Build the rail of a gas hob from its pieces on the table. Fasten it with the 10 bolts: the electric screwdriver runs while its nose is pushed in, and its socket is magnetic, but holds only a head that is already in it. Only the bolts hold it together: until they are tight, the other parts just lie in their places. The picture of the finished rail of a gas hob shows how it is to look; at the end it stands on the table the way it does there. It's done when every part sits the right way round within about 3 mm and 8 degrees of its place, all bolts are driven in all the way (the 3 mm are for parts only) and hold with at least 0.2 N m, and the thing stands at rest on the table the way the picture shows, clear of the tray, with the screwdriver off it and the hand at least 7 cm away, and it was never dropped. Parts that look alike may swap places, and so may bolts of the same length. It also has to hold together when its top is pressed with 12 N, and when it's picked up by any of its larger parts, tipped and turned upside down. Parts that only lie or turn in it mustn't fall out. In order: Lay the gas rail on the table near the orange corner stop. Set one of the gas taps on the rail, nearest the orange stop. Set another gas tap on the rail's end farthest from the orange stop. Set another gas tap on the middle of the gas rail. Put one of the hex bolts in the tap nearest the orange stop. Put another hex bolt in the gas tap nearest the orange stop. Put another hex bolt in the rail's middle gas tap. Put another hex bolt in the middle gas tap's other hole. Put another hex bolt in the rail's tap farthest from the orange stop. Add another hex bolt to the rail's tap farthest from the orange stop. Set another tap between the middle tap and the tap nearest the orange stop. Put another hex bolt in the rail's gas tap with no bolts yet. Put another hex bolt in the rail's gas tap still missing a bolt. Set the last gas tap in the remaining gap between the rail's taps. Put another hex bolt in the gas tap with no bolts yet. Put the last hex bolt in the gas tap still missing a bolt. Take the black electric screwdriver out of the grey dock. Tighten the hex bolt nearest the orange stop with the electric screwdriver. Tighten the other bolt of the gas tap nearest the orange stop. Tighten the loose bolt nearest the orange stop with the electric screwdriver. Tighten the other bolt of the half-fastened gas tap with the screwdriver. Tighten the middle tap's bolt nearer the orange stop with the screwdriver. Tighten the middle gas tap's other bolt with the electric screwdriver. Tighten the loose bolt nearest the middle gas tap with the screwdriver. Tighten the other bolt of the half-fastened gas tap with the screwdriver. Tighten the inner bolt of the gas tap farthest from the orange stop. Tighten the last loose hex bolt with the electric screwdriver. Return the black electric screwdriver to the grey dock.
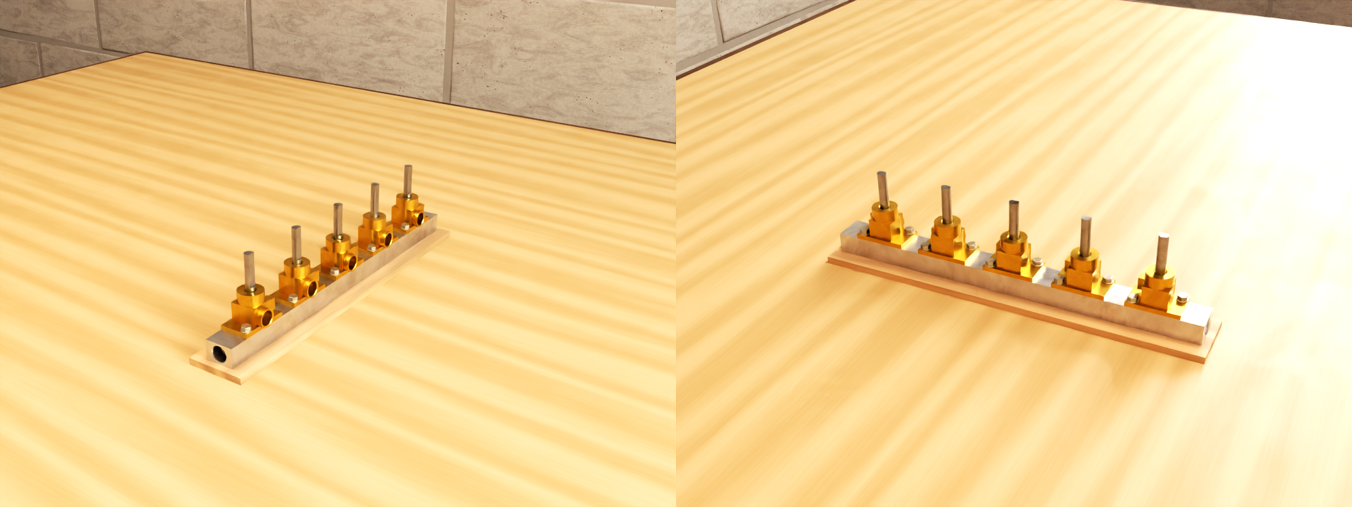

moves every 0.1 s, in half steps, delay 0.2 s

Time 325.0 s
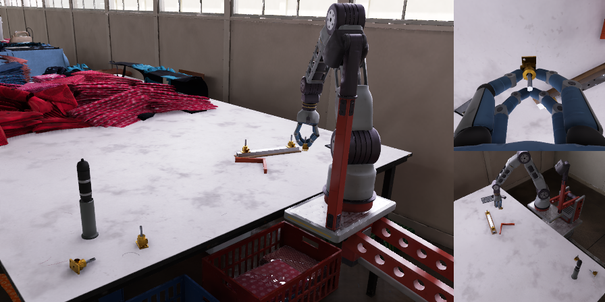C519 R589637678499600503402498520016t518484646i518516646m482506645r482495645e600508610

R465490523500538494500
R463490523502538494500
R461490523504538494500
R459492523506536494500
R456488521506536494500
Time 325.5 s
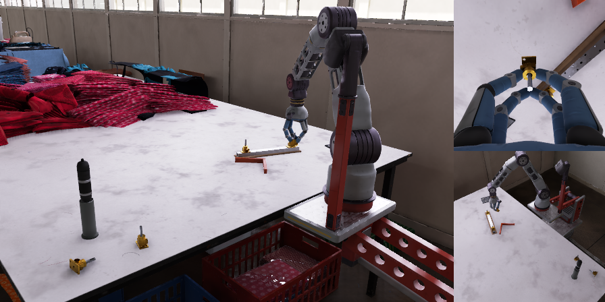C519 R579635685505600502415503552016t518484646i518516646m482506645r482495645e594511614

R454490521506536492500
R453488525508536492500
R451488525508536494500
R447494527508536496500
R447504527508534496500
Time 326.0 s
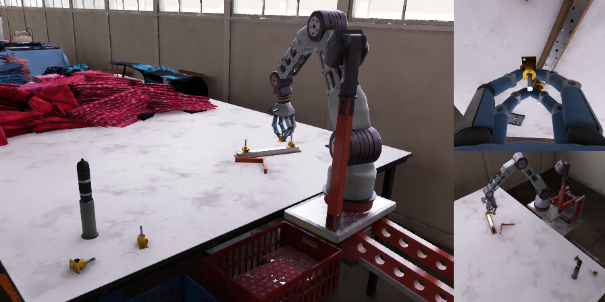C519 R567632691513599505437505578016t518484646i518516646m482506645r482495645e587514618

R458524519506528496500
R476536511506522498500
R490536504504512500500
R498528500
R500518500500502500500
